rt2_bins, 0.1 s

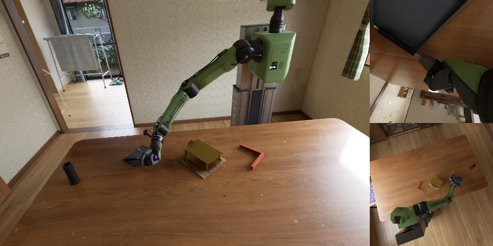R 406 -728 828, 86 -47 21, 30 13 -94, 0, tips 35 63 103, 20 37 69, 6 36 68, -9 33 63. Base. Camera 1108 -550 1440, -86 4 -51, 8 99 -6

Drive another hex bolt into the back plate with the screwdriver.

0 128 127 129 128 128 128 255 128 128 128 128 128 128 128 128 128 128 128 128 128 128 128
